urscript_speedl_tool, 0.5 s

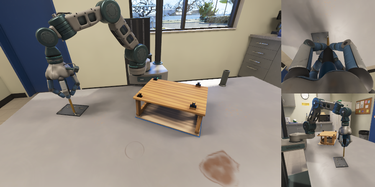R -378 308 547, -1 100 -1, -87 -2 -50, 18, tips 0 -19 155, 19 0 155, 0 19 155, -19 0 155. Base. Camera 448, -2 51 86, 100 4 0

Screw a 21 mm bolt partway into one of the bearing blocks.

speedl(in_tool([0.000, -0.001, 0.002, 0.00, 0.00, 0.00]), a=5)
rq_move(249)
set_thumb([0.000, 0.000, 0.000])
set_index([0.000, 0.000, 0.000])
set_middle([0.000, 0.000, 0.000])
set_ring([0.000, 0.000, 0.000])
set_base([0.000, 0.000, 0.000])
